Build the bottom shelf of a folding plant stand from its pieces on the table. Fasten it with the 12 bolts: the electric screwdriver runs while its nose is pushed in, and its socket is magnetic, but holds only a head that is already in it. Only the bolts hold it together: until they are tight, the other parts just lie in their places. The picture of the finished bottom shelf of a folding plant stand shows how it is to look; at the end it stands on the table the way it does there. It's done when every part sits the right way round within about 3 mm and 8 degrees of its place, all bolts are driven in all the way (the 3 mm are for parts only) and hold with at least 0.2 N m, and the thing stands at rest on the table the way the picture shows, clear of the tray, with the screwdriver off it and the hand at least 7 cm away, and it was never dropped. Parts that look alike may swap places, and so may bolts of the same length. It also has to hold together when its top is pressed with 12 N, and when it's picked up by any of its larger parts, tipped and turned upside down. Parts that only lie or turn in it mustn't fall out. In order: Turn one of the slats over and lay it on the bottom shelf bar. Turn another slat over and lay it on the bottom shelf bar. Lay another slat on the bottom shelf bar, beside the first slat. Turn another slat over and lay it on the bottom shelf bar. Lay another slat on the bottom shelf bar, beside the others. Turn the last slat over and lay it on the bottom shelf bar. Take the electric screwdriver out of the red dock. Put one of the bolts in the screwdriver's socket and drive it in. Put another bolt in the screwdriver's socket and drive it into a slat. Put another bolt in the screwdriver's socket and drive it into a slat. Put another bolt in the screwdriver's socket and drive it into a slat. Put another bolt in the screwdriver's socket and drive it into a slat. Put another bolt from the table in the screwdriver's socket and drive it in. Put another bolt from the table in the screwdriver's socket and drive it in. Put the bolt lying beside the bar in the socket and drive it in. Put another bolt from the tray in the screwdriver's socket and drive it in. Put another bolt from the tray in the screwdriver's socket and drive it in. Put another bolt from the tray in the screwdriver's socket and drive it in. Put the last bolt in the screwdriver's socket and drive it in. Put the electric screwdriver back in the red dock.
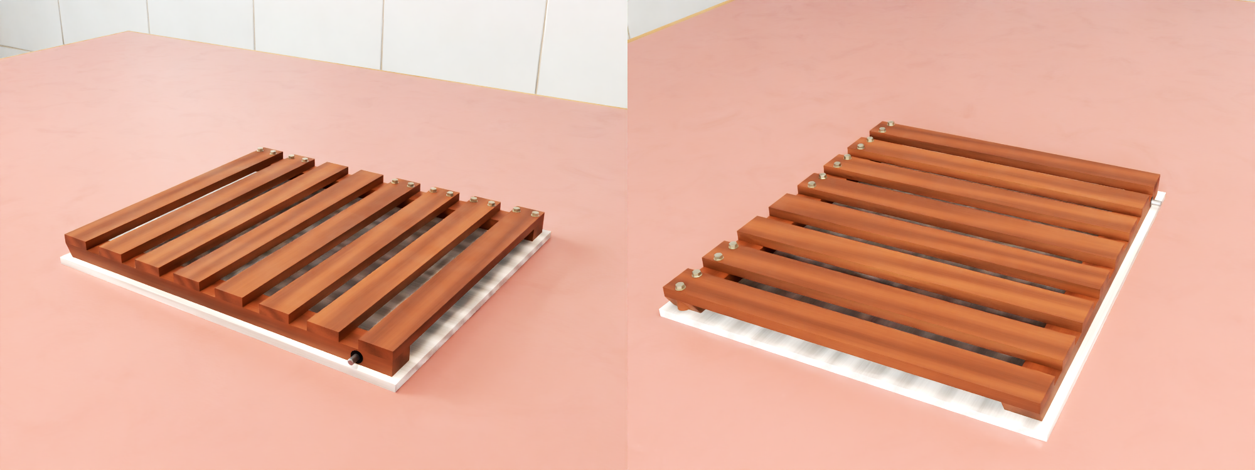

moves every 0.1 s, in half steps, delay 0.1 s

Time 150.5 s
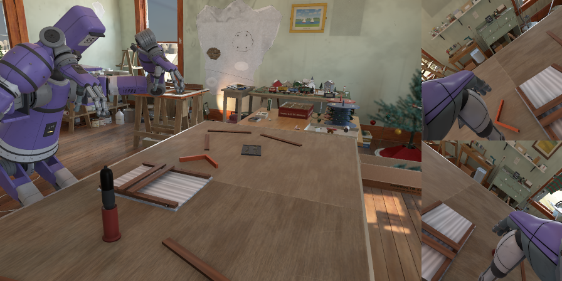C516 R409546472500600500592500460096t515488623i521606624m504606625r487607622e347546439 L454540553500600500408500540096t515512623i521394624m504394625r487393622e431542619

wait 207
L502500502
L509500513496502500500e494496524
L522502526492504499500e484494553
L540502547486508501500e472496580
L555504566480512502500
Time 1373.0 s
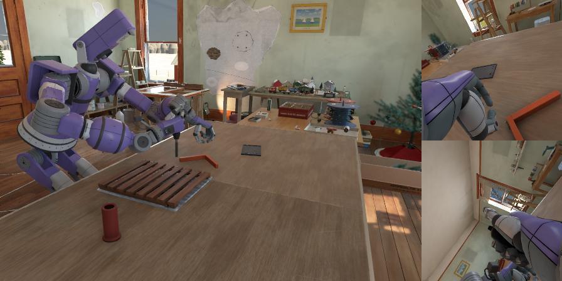C516 R468559540510468594598490485000t566595579i521534577m505529564r489528560e375553476 L495605576512598484408505461000t517464607i518442608m506456574r490460566e427582635

L495538516500498500500e491514517
L497524508
L498512504
hold
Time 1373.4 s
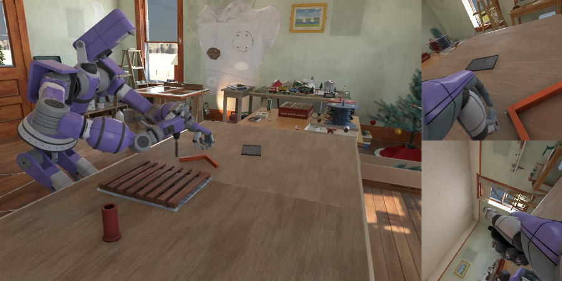C516 R468559540510468594598490485000t566595579i521534577m505529564r489528560e375553476 L494614579511598483409504459000t517464607i518442608m506456574r490460566e425586638

hold
hold
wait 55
L502500496500502500500
L505502490500506500500
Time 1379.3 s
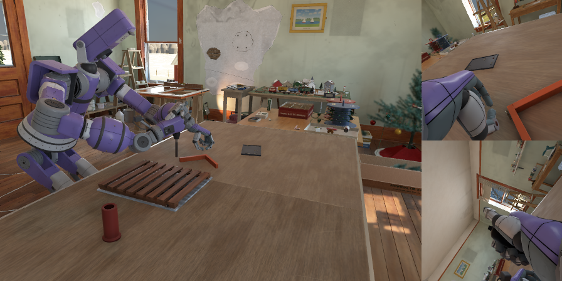C516 R468559540510468594598490485000t566595579i521534577m505529564r489528560e375553476 L494614579511598484409504459000t517464607i518442608m506456574r490460566e424586638

L507504485500512500500
L508508481500514500500
L505512482500512500500
L503516490500506500500
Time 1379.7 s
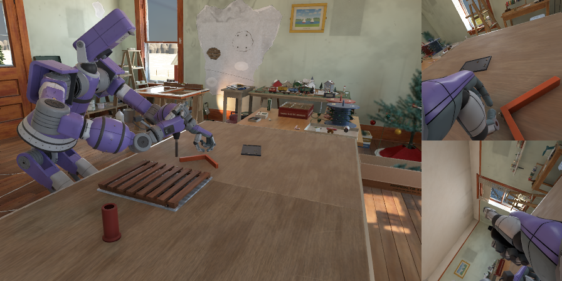C516 R468559540510468594598490485000t566595579i521534577m505529564r489528560e375553476 L495615576510598483406504466000t517464607i518442608m506456574r490460566e425585637

L502520496
L500518498
L500516498
L500512498
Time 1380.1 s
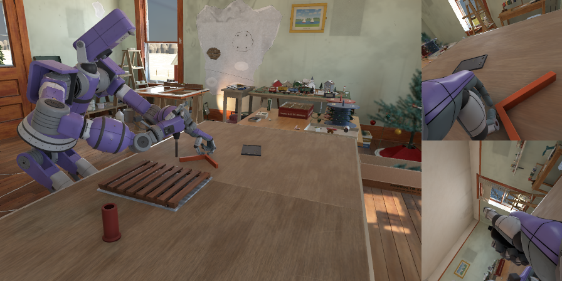C516 R468559540510468594598490485000t566595579i521534577m505529564r489528560e375553476 L496619574509598483405504469000t517464607i518442608m506456574r490460566e424586636

L500508500
L500504500
L500504500
hold
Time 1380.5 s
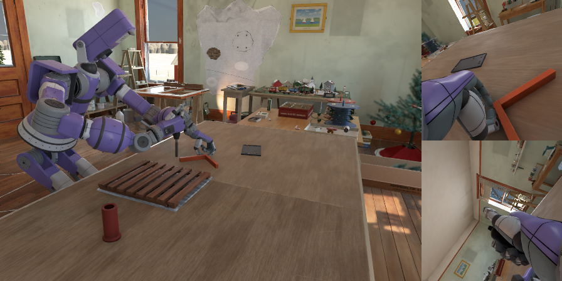C516 R468559540510468594598490485000t566595579i521534577m505529564r489528560e375553476 L496621574510598483405504469000t517464607i518442608m506456574r490460566e424587636

hold
hold
hold
hold
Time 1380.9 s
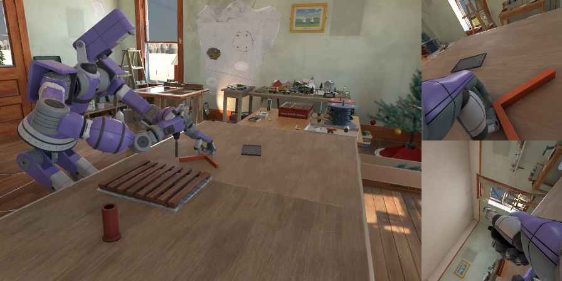C516 R468559540510468594598490485000t566595579i521534577m505529564r489528560e375553476 L496621574510598483405504469000t517464606i518442608m506456574r490460566e424587636

hold
hold
hold
L504500502
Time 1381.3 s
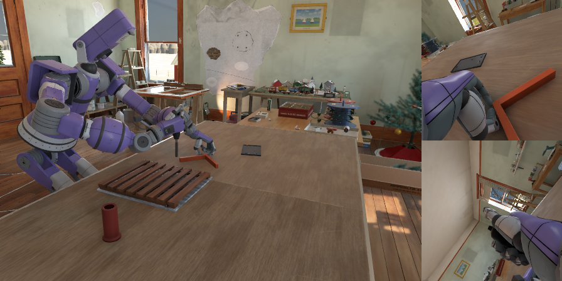C516 R468559540510468594598490485000t566595579i521534577m505529564r489528560e375553476 L496621574510598483405504469000t517464606i518442608m506456574r490460566e424587636

L506500502t501500500
L508502503
L510502503
L510500505
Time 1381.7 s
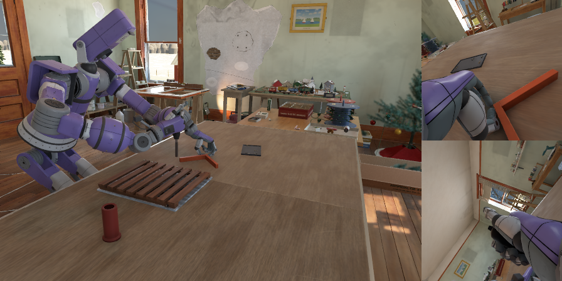C516 R468559540510468594598490485000t566595579i521534577m505529564r489528560e375553476 L497621575510598483405504469000t518464606i518442608m506456574r490460566e424586636

L510500505t500500501
L512500505
L514500503
L514500503
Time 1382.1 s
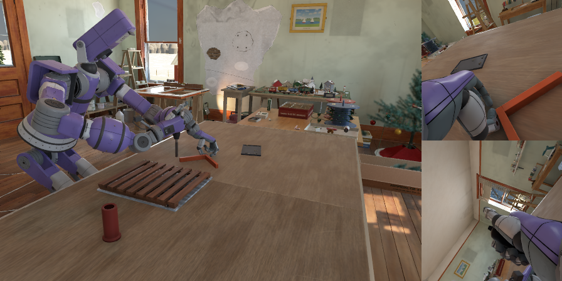C516 R468559540510468594598490485000t566595579i521534577m505529564r489528560e375553476 L499621576510598483405504468000t518464607i518442608m506456574r490460566e424586636

L514500503
L514500503
L514500503
L514498503
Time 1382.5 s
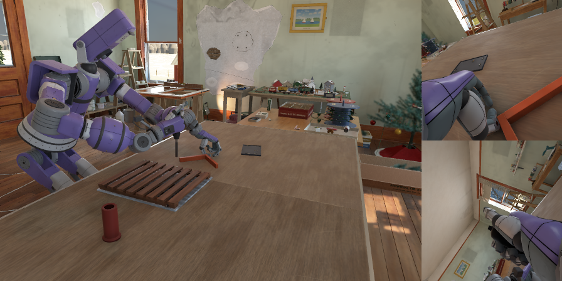C516 R468559540510468594598490485000t566595579i521534577m505529564r489528560e375553476 L502621577509598483405504468000t518464607i518442608m506456574r490460566e425584635

L514498503
L516500505
L516498505
L510494503
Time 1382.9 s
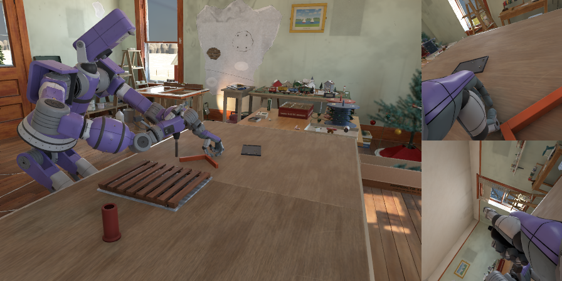C516 R468559540510468594598490485000t566595579i521534577m505529564r489528560e375553476 L505621577509598483405504468000t518464607i518442608m506456574r490460566e426583634

L504490504
L497484510
L495478516
L493478517e504496524
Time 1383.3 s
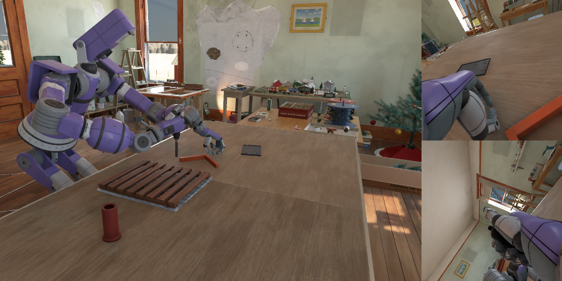C516 R468559540510468594598490485000t566595579i521534577m505529564r489528560e375553476 L506618579510598483405504469000t518464607i518442608m506456574r490460566e427582635

L494482520
L497488512
hold
hold
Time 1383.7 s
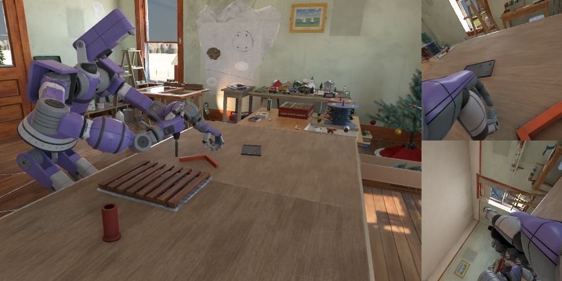C516 R468559540510468594598490485000t566595579i521534577m505529564r489528560e375553476 L505615582510598483405504468000t518464607i518442608m506456574r490460566e427581639

hold
L500500500
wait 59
L498500500500504500500
L498500498500510500500
L498500496500518500500
L498498494500526500500
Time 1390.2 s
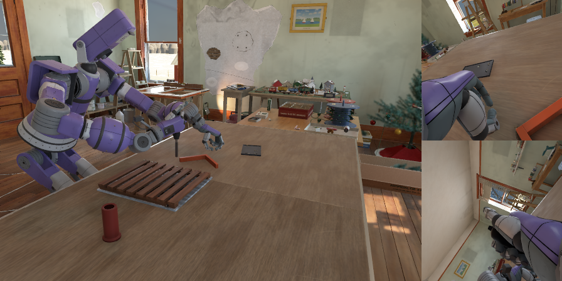C516 R468559540510468594598490485000t566595579i521534577m505529564r489528560e375553476 L505615582509598482404504472000t518464607i518442608m506456574r490460566e427582640

L496498494500532500500
L496498494500534500500
L496498494500536500500
L498496494500536500500
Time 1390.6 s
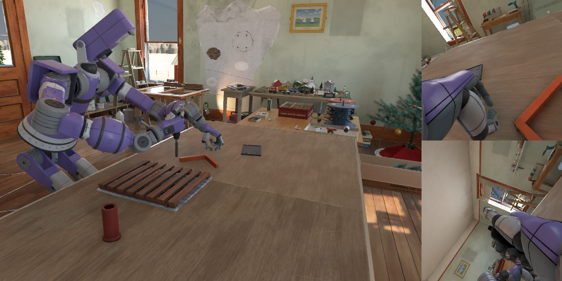C516 R468559540510468594598490485000t566595579i521534577m505529564r489528560e375553476 L504615580505598481400504494000t518464607i518442608m506456574r490460566e427582644

L497496492498536500500
L496498494498536500500
L496498494500534500500
L497498492500534500500
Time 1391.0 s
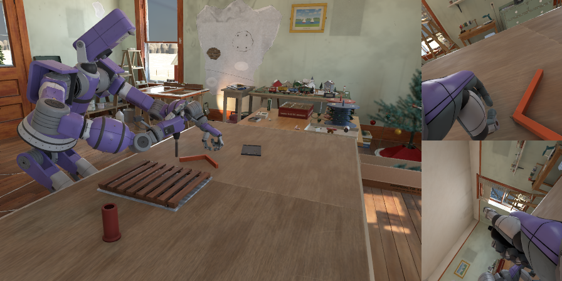C516 R468559540510468594598490485000t566595579i521534577m505529564r489528560e375553476 L503614579500598480402504521000t518464607i518442608m506456574r490460566e428580647

L497498492500536500500
L496498494500534500500
L496498494500534502500
L497500492500536502500
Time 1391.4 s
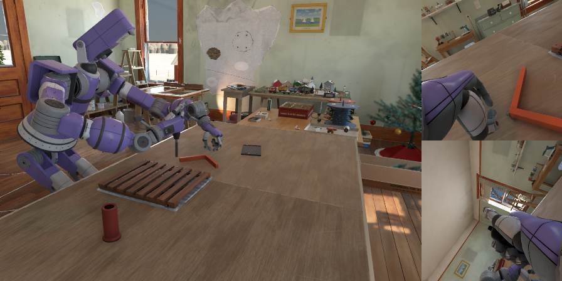C516 R468559540510468594598490485000t566595579i521534577m505529564r489528560e375553476 L502614577495598482411504545000t518464607i518442608m506456574r490460566e429578648

L497498492498536500500
L497498492500534500500
L495498492500534500500
L495496490500536500500
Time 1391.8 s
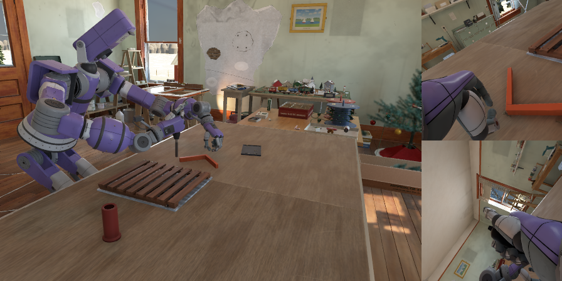C516 R468559540510468594598490485000t566595579i521534577m505529564r489528560e375553476 L502614575490598483425504567000t518464607i518442608m506456574r490460566e431575646

L496498494500534500500
L496498494500530500500
L500504498500522500500
L506508500500512500500
